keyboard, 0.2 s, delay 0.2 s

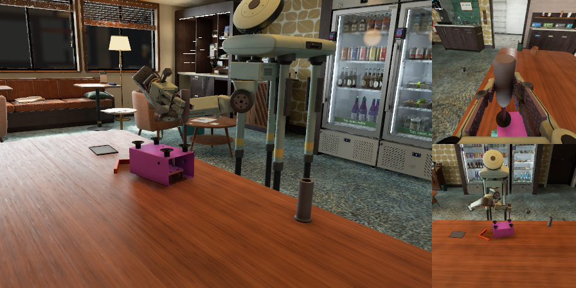R -104 153 1167, 69 33 -65, -68 -2 -73, 31. Base. Camera 419, 1 24 97, 100 -2 0

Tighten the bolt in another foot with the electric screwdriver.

> x31
